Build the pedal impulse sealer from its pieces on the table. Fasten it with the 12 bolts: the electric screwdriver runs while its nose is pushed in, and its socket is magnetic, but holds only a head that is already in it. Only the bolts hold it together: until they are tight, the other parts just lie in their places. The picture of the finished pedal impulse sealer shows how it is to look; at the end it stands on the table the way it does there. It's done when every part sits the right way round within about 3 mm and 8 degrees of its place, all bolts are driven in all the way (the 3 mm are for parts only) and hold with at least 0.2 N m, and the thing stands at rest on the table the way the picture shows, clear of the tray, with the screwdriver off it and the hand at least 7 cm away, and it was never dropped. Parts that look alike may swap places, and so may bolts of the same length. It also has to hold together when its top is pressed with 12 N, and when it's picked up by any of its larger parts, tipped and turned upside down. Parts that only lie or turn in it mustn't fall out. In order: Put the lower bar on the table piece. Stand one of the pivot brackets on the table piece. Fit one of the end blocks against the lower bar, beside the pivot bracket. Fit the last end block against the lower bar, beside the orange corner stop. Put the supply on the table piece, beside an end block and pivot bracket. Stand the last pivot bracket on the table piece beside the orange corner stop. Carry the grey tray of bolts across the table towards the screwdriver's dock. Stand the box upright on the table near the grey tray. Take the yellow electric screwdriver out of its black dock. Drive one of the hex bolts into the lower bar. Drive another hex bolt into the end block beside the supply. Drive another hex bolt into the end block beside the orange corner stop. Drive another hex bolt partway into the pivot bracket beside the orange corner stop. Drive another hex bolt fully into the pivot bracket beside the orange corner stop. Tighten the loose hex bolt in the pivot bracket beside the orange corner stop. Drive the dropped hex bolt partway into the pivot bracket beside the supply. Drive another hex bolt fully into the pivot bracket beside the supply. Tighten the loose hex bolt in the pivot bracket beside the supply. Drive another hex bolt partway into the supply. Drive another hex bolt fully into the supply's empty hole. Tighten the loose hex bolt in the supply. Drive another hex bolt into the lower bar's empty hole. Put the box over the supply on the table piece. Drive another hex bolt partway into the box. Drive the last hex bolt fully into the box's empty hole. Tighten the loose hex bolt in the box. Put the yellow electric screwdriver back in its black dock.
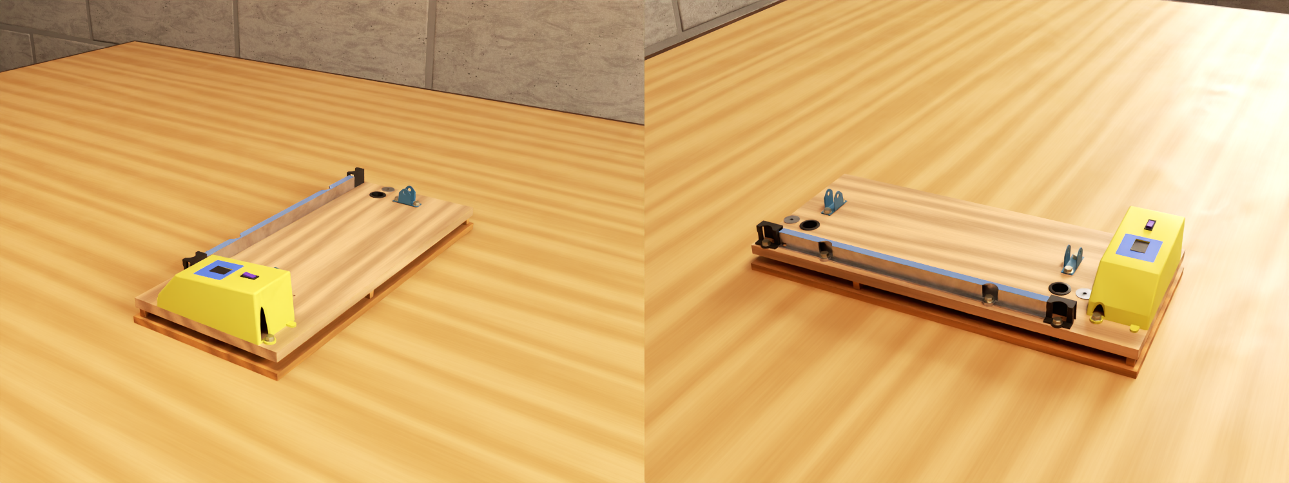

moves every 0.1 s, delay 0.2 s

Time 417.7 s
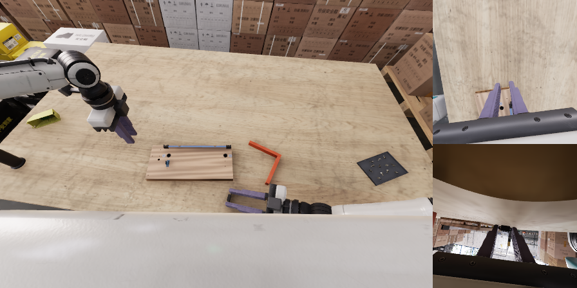C559 R513645285410533529469500405034e622568258 L428624331500600502501498600023e380535277

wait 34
R500500500500500500515
R500500500500500500509
hold
hold
hold
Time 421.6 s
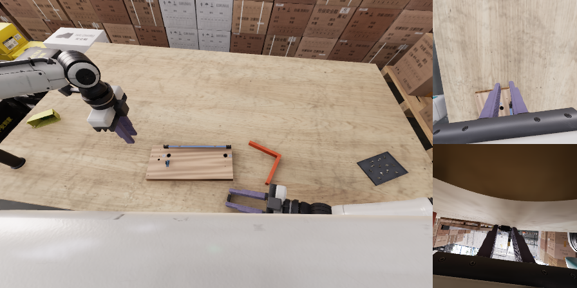C559 R513645285410533529469500405035e622568258 L428624331500600502501498600023e380535277

R500500500500500500497
L501500500
R500497500 L506501497500501499500
R501492500 L512503493499502498505
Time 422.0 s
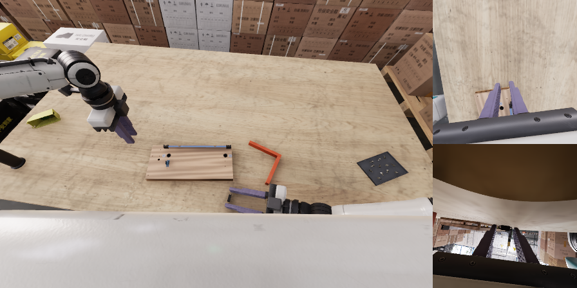C559 R513645285410533529469500405043e622568258 L428624331500600502501498600023e380535277

R503485500500500498500 L523504488499503498500
R507479502499500495503 L533505483499504497521
R515477505497500491503 L539506479499505496500
R524477508495500486497 L542507477499505496500e510503510
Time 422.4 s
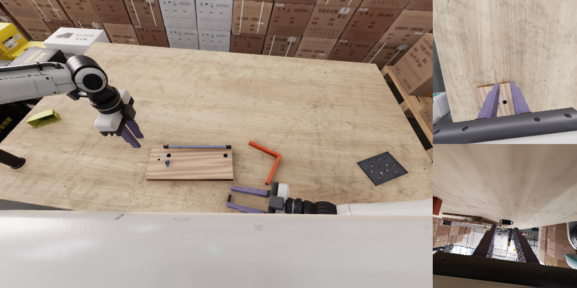C559 R514640285411536529469500405046e625565257 L436625327502600501505499600038e381536278

R533481510494500482500 L542507477499504496500
R541488512494500481500 L542508476500504497500
R546496513494500480509 L542507476500504497500
R548501513493500480500 L542506476499503496500e518507516
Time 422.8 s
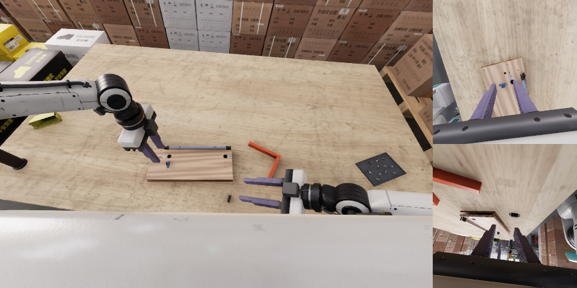C559 R526632289422557526469500405046e633553249 L454630317508600499512500599044e386540283

R549503514494500481500e506487489 L543506476499503496500
R549501514494499482500 L543505476499504497500
R550498516494500482500 L543503477499504497500
R550497515494500481500 L543504476500504496500
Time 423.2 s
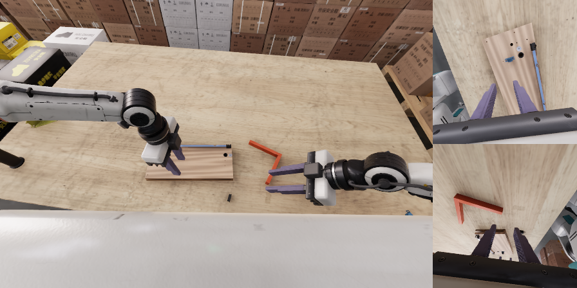C559 R547629294442579519469500405045e637540243 L473630306512599498517499599044e394541290

R551494515494500480500 L543503476500504496500
R551492514494500480503 L542503476499504496500
R549491514493500479500 L541506477499505496500
R545491513493500478500 L539510478500505496500
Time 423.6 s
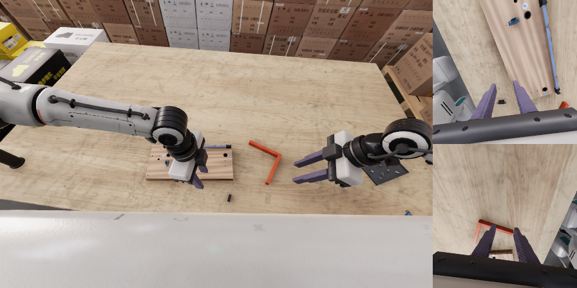C559 R569626301467594511469500405045e637537242 L493632295517598497523499597044e407546297

R535493511495500481500 L531514483500504496500
R523495508496500486497 L522516488500503496500
R512498505498500492500 L513514493
L505510497
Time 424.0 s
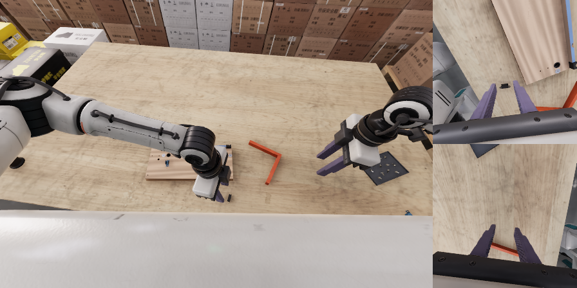C559 R585622305494600502469500405048e636535248 L508637286522597495530498595044e420553300

R501501500500500499496 L501505500
L500502500
hold
hold
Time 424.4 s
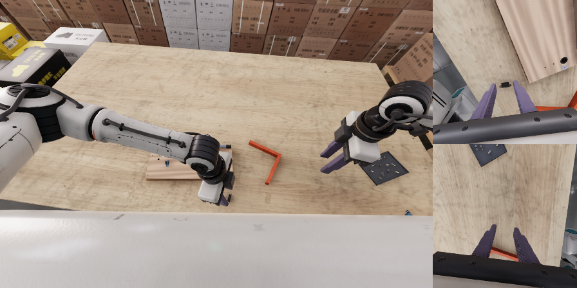C559 R587622306499600501469500405044e635535251 L510641285523597495530498595044e423557300

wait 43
L500502500500501500500
L500506500e502499500
L500510500500501500500
L499512500500502500500
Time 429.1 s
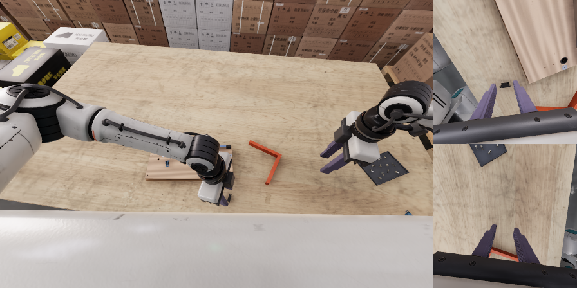C559 R587622306499600501469500405044e635535251 L510641285524597495531498595044e423557300

L499510500
L500506500
L500503500
hold
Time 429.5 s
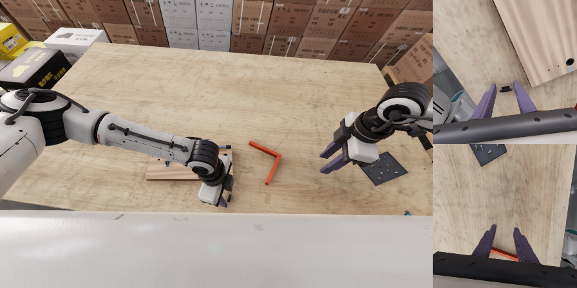C559 R587623306499600501469500405044e635535252 L510646285523597494533498594044e423559299

L500500501500500500497
hold
hold
L500500500
L500500500500500500497
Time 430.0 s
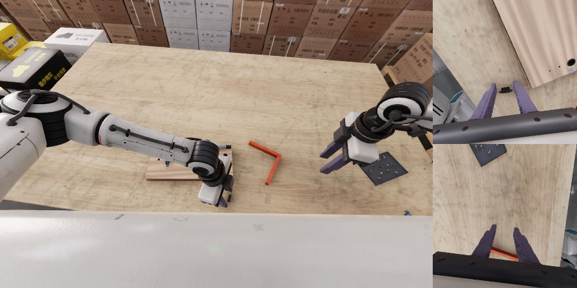C559 R587623306499600501469500405044e635535252 L510647285523597494533498594041e423559299

hold
L500500500500500500497
hold
L500500500500500500497
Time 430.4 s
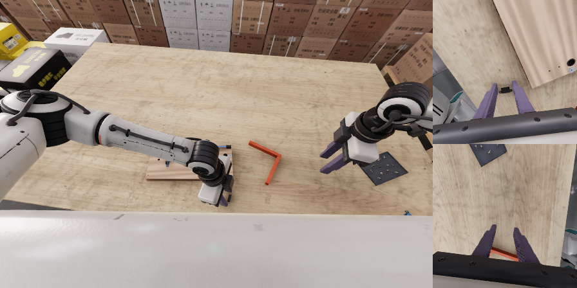C559 R587623306499600501469500405044e635535252 L510647285523597494533498594034e423559299

hold
L500500500500500500497
hold
L500500500500500500497
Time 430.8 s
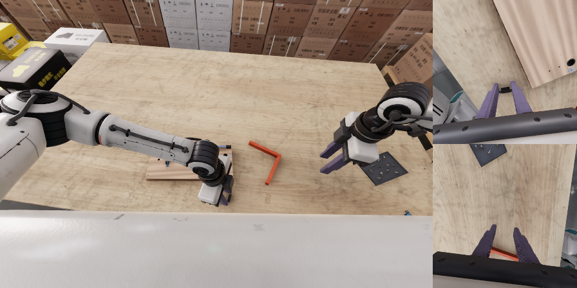C559 R587623306499600501469500405044e635535252 L510647285523597494533498594028e423559299

hold
L500500500500500500497
hold
L500500500500500500497
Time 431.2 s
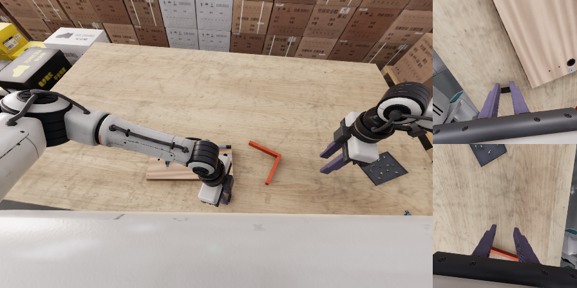C559 R587623306499600501469500405044e635535252 L510647285523597494533498594022e423559299

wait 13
L500498500
L500494499
L497488502503502501500
L493481505507505501500
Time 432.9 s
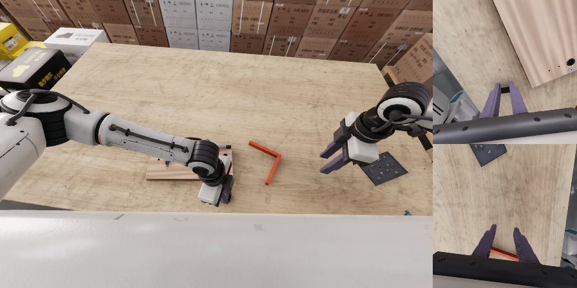C559 R587623306499600501469500405044e635535252 L510646285523597494533498594022e423559299

L485477510513509502500
L476477516520514504500
L468481521524517506500
L463486523525518508500
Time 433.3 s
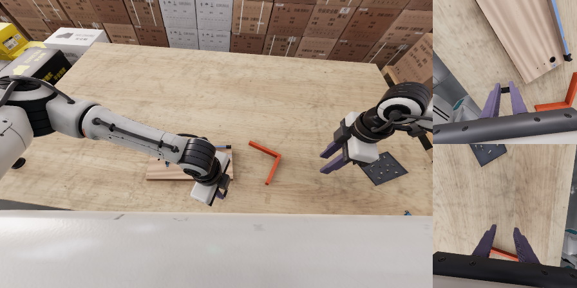C559 R587623306499600501469500405044e635535252 L505638288521598507543484589022e421553301

L459491525526518510500
L456495527525517512500e486485497
L455497527524516513500
L455497527524515514500e475505488
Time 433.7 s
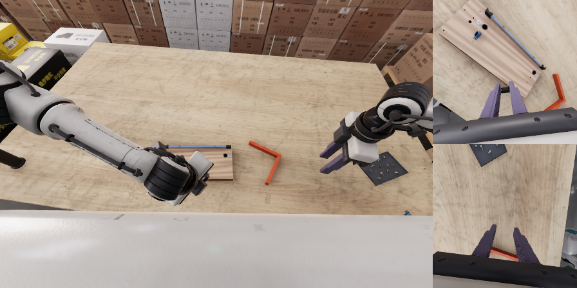C559 R587623306499600501469500405044e635536252 L488632299516591539568461562022e414545300

L455496526523514515500e466519480
L455497525523513517500e464522475
L456498525524512519500e468523473
L458498523525512520500e472522472
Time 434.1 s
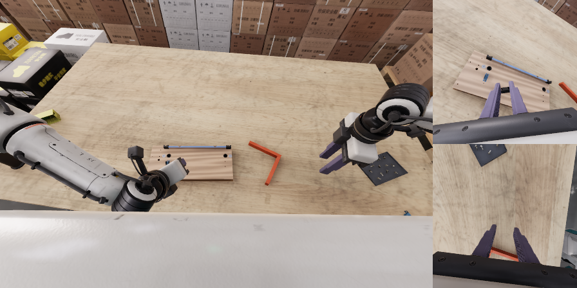C559 R587623306499600501469500405044e635535252 L468631310510574566588462530022e403545295

L463501520523510520500e478525472
L469504517522508520500e484526474
L477508513518506516500e491525478
L486512508512504511500e496521484
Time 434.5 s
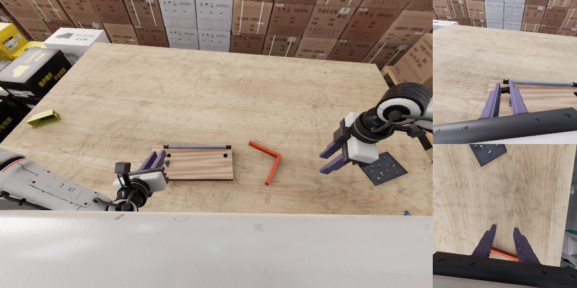C559 R587623306499600501469500405044e635536252 L450632320504548587599485504022e390556283

L493511504506502506500
L498508501502501502500e500509493
L500505500
hold
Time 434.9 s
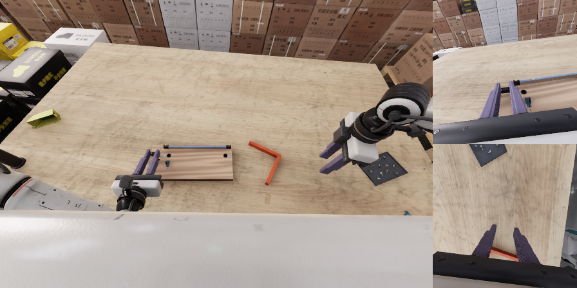C559 R587623306499600501469500405044e635536252 L444636323503534594600500497022e388565275

hold
hold
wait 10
L500501500501500500500
L500502500502500500500e499506495
